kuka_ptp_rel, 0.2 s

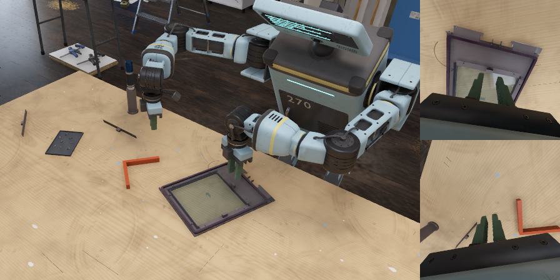R joints 126 78 -98 107 88 -92 68, 442 -462 108, -6 -8 -99, 61 78 -10, 12. L joints 113 -3 -90 85 82 -91 66, 442 -101 73, 1 1 -100, 37 93 1, 29. Torso joints 357. Base. Camera 1369 431 989, -66 -46 -59, -59 81 4

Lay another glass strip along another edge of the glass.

R: PTP_REL {A1 -1.74, A2 -0.14, A3 0.37, A4 -8.48, A5 -0.10, A6 -1.19, A7 6.07}
L: PTP_REL {A1 0.05, A2 0.01, A3 0.03, A4 0.06, A5 0.01, A6 -0.04, A7 0.05}
